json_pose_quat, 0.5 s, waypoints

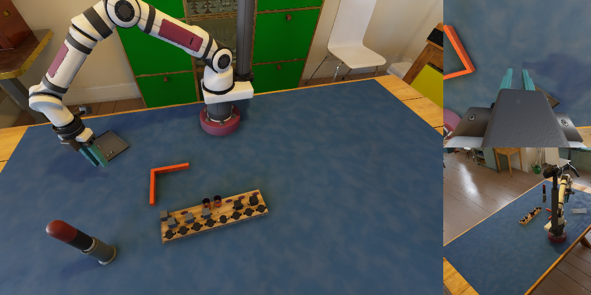R 193 -432 79, 7 6 -100, -35 -93 -8, 21. Camera 654 -95 614, -63 9 -77, 18 98 -3
{"arm": {"position": [0.193, -0.432, 0.079], "rotation": [0.034, -0.983, 0.179, -0.029], "gripper": 0.021}}

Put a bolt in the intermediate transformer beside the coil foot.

{"arm": {"position": [0.059, -0.491, 0.048], "rotation": [0.002, -0.909, 0.417, -0.001]}}
